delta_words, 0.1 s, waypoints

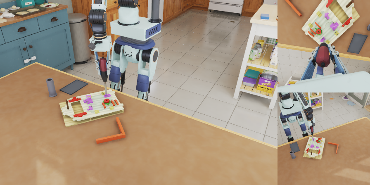R -182 591 1130, 2 100 1, -99 2 13, 34. Base. Camera 773, 0 54 84, 100 0 0

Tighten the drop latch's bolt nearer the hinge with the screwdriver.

R down 2 tipaway 0 close 34 B500500500
